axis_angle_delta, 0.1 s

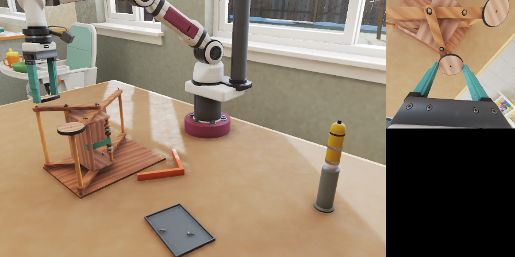R 521 -115 988, 8 7 -99, 87 48 10, 62. Camera 865 758 1261, -66 -64 -40, -69 72 0

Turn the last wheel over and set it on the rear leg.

position: 0.7 -1.3 -0.3; rotation: -0.53 -0.85 0.00 0.2; gripper: 5.2
